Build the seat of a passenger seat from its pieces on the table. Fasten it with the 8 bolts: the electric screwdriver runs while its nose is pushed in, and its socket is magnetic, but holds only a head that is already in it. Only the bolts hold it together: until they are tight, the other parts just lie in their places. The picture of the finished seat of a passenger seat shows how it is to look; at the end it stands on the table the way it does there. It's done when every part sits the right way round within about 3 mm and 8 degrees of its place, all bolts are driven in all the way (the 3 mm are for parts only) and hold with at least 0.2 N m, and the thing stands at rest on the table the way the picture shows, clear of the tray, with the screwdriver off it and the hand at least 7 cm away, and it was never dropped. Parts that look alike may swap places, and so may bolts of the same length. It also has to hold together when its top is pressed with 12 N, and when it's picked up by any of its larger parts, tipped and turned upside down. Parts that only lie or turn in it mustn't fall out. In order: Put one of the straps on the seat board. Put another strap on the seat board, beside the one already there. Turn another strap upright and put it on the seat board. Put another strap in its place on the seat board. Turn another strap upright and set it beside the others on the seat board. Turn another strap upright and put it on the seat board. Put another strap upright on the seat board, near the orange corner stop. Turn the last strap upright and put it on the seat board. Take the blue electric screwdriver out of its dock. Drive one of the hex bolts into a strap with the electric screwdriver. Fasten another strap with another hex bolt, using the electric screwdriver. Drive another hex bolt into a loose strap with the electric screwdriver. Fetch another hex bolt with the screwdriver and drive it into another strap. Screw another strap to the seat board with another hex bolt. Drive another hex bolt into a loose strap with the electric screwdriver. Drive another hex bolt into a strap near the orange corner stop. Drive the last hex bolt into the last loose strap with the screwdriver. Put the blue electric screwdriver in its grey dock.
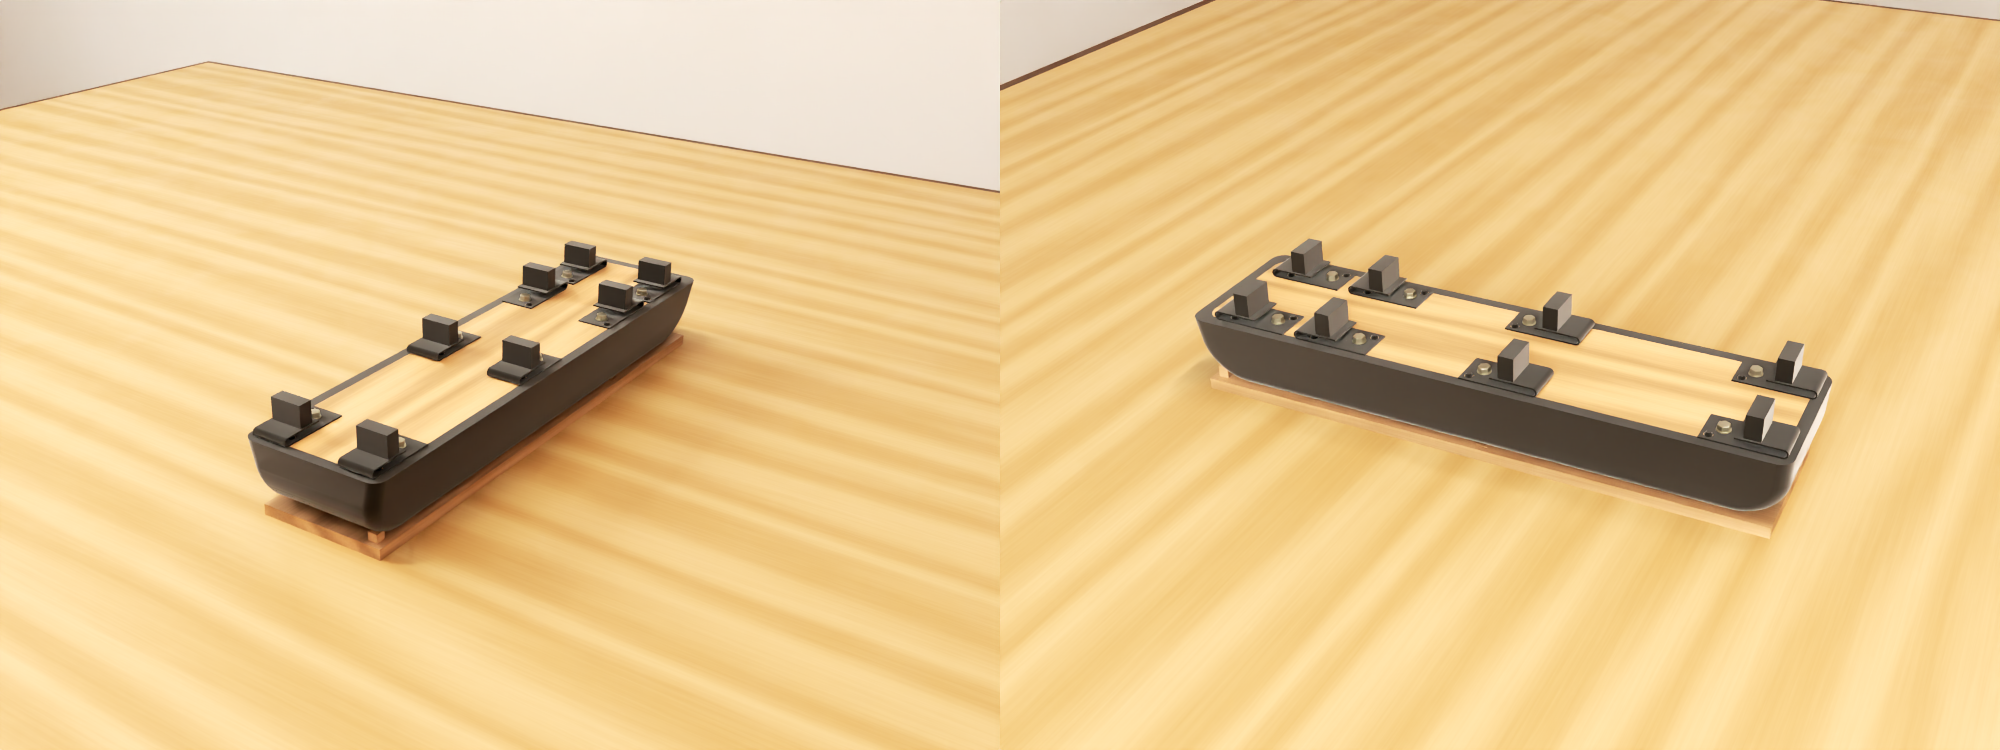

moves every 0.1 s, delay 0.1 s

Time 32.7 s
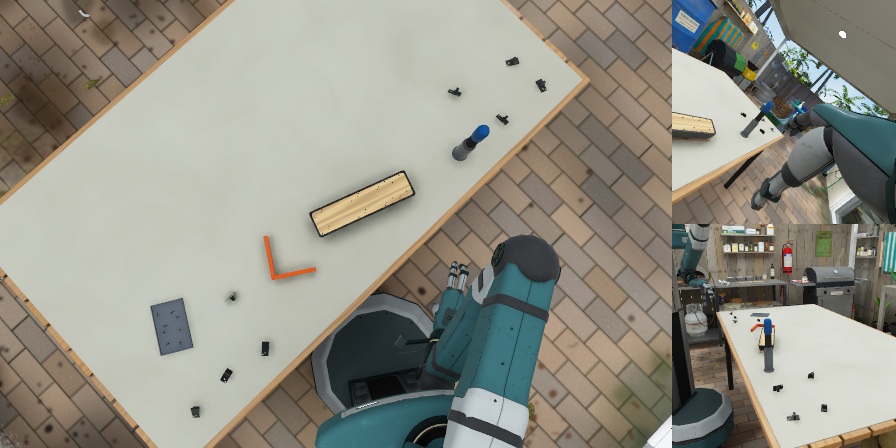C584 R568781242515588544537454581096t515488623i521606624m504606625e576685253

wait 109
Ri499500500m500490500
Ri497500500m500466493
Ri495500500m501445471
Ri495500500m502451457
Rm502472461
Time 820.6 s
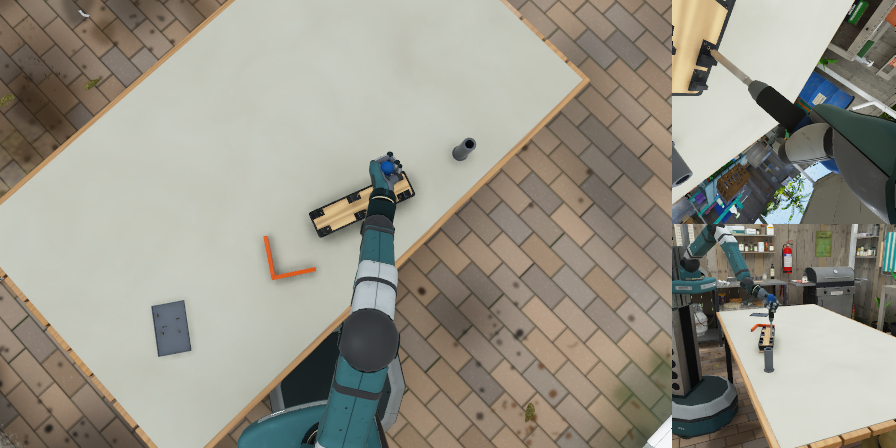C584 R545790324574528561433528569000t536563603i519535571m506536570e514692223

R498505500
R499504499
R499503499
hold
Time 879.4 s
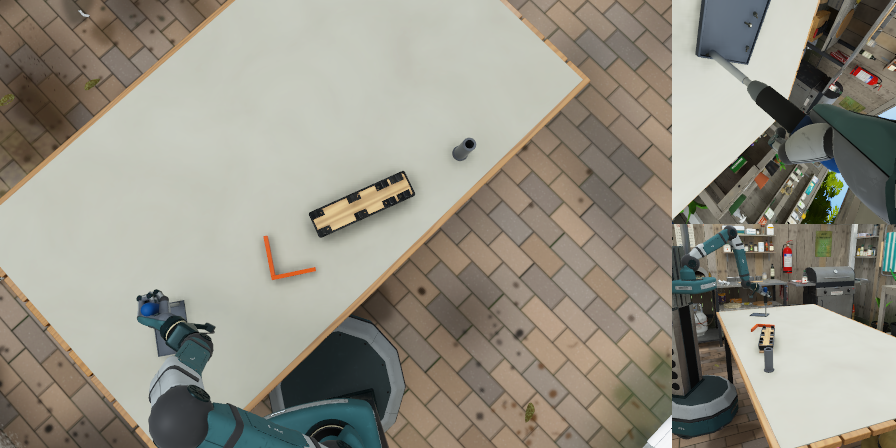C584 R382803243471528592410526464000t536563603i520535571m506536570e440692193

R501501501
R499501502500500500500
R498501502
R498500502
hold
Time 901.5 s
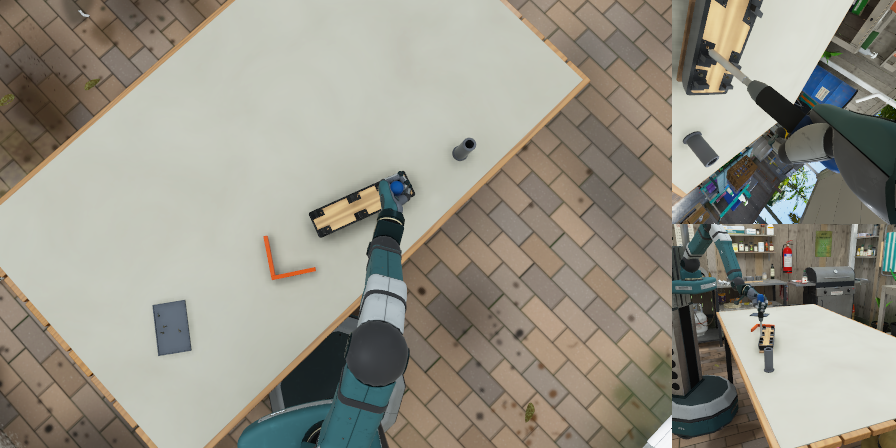C584 R551789310578528557437527573000t536563603i519535571m506536569e517687219

R499500500500500501500
hold
hold
hold
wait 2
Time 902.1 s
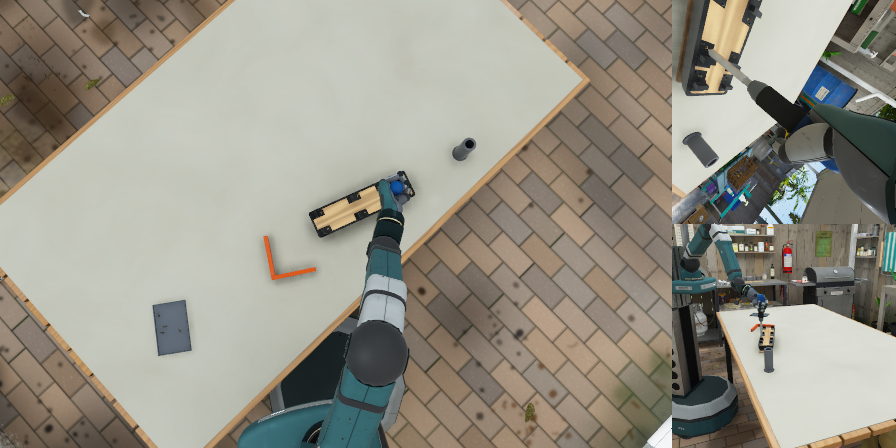C584 R551790310578528556437527573000t536563603i519535571m506536569e517687219

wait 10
Rm500509484
hold
Ri502510486
hold
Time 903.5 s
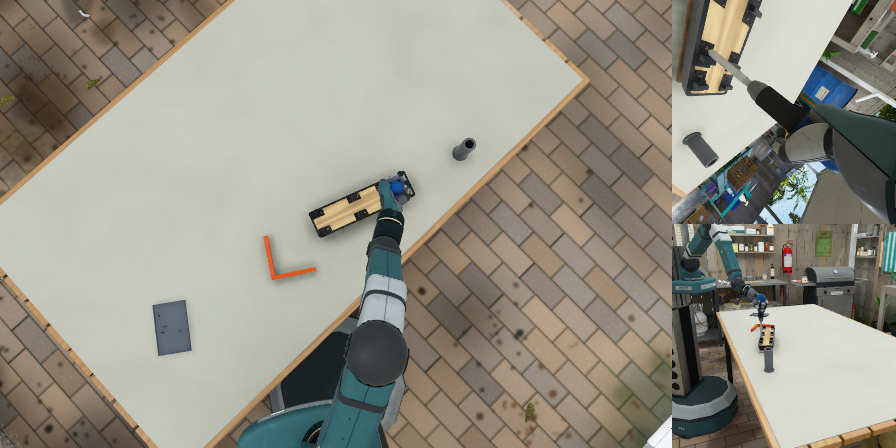C584 R551790310578528556437527573000t536563603i520535571m505536569e517687219

hold
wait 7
Rm501509484
hold
hold
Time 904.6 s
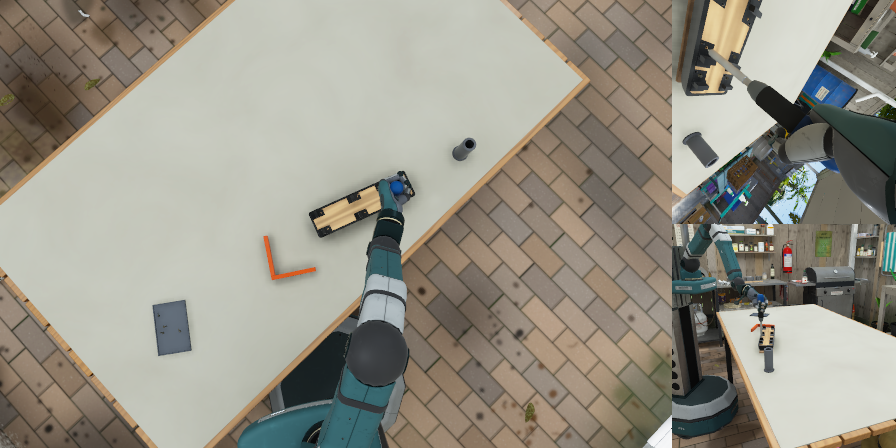C584 R551790310578528556437527573000t536563603i520535571m505536569e517687219

Ri502510487
hold
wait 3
R499500500
R499501501
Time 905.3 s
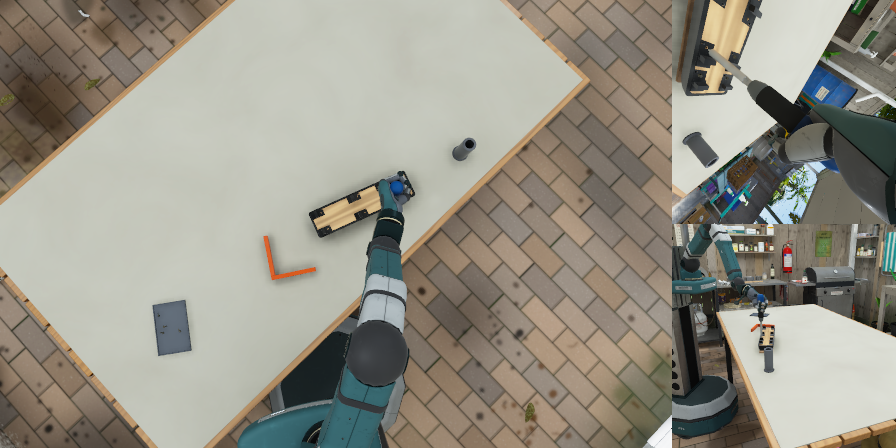C584 R551790310578528556437527573000t536563603i520535571m505536569e517687219

R498503502
R497505502
R498506502
R499504501i501510487
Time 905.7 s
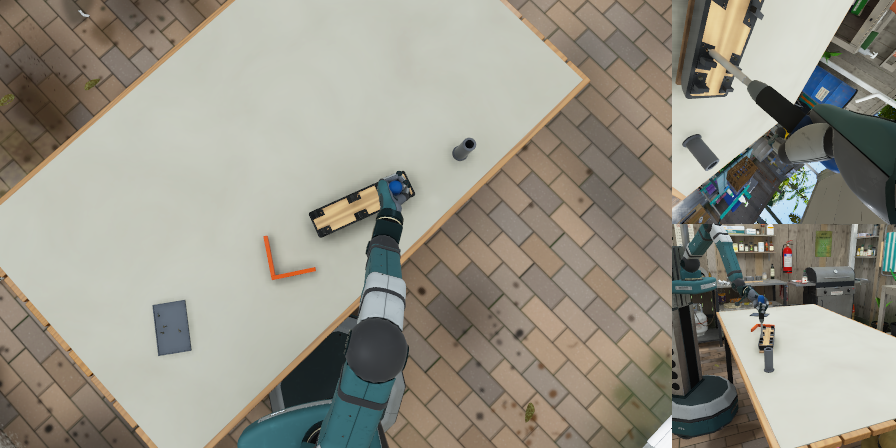C584 R550792311577528557437527573000t536563603i520535571m505536569e517688220

R500503500
R500503500
R500503500
hold
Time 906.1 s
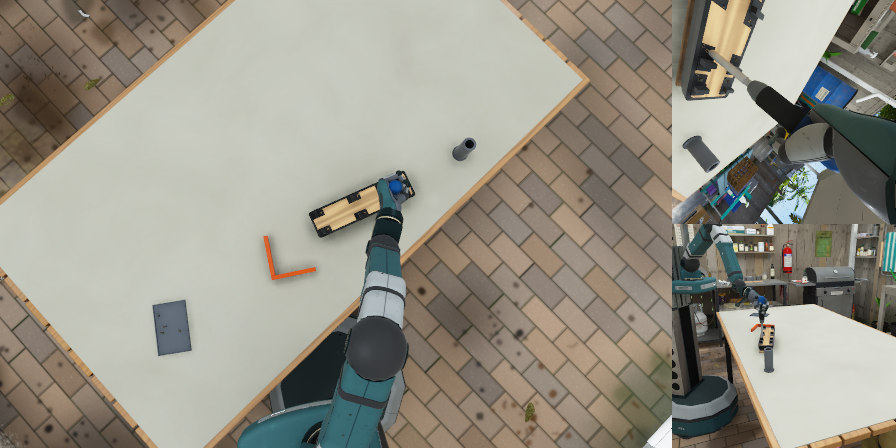C584 R550792312577529557437526573000t536563603i519535571m505536569e517689221

hold
hold
hold
Rm501509485
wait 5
Ri502510487
hold
hold
hold
hold
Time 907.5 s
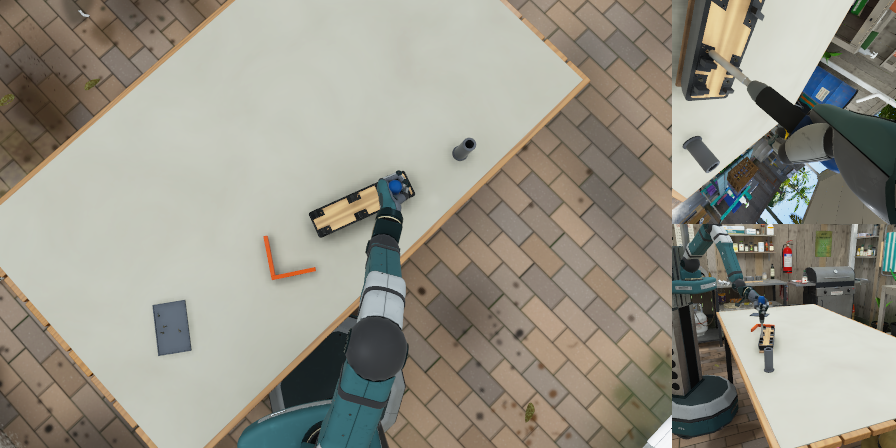C584 R550792312577529557437526573000t536563603i520535571m505536569e517689221

hold
hold
hold
hold
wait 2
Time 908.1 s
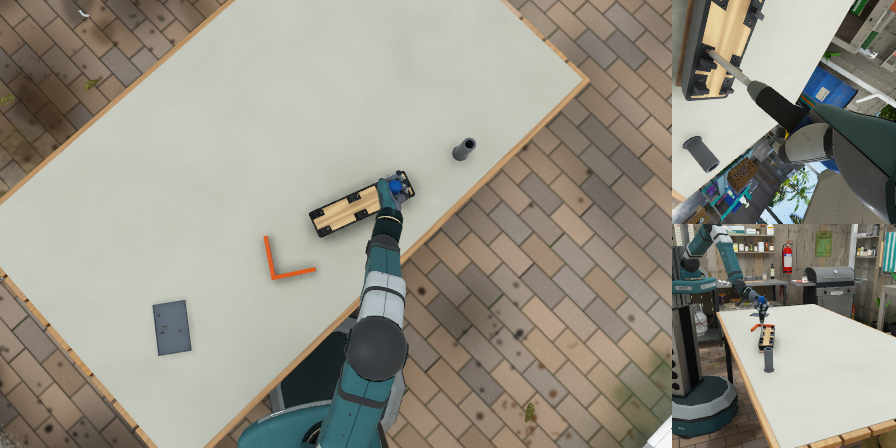C584 R550792312577529557437526573000t536563603i520535571m505536569e517689221

hold
hold
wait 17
R500500500m501509484
R500499499
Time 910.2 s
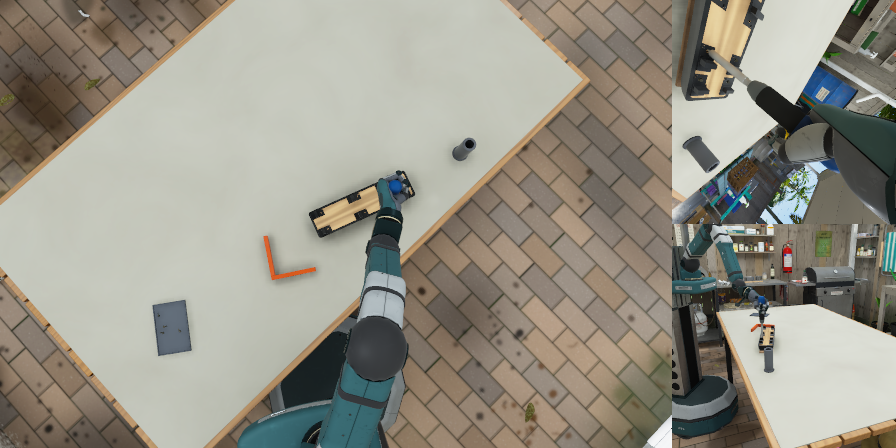C584 R550792312577529557437526573000t536563603i520535571m505536569e517689221

R500498499
R501497500
R501497500
R500498500
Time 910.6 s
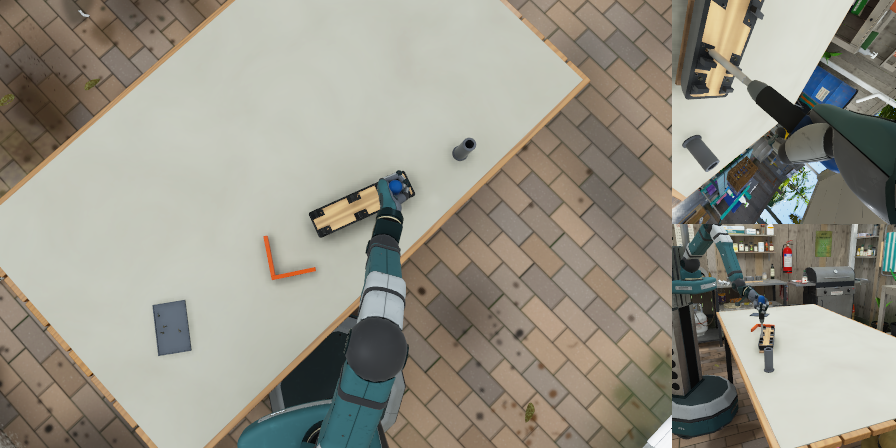C584 R550791312577528557437527573000t536563603i520535571m506536569e517689220

hold
R499499500
hold
hold
hold
hold
hold
hold
Rm500509484
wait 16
Rm501509484
hold
hold
hold
hold
hold
hold
hold
hold
hold
hold
hold
hold
Ri501510487
hold
R499500500
R499501499
R500502499
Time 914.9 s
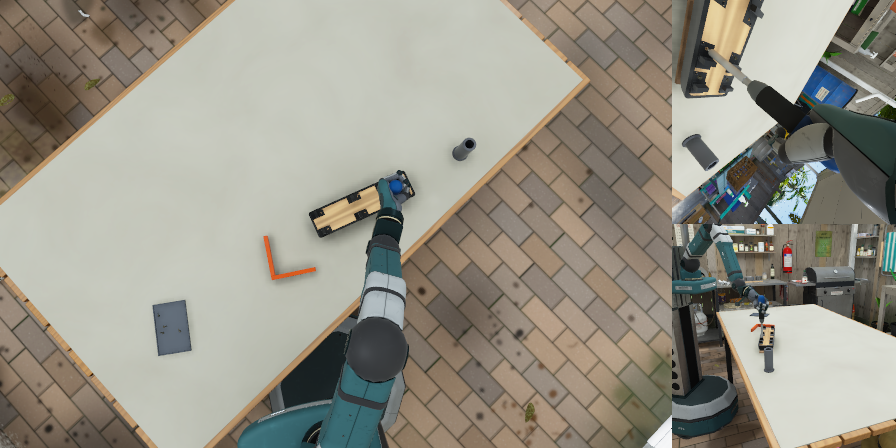C584 R550791311577528557437526573000t536563603i519535571m506536569e517688220

R500503500
R499503500
R499502500
R499500500
